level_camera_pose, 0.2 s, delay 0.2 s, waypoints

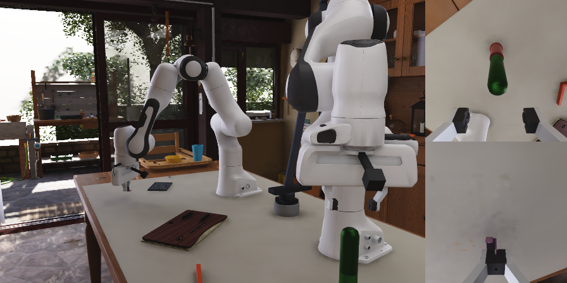R -400 434 1620, 1 100 0, -25 0 -97, 0. L 250 202 632, -1 100 0, -100 -1 8, 58. Camera 487, 0 14 99, 100 1 0
R400609655501600500475500403000 L563551408499600500400499508058

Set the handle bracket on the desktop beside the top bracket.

R416603623501600501476501403000 L562550408
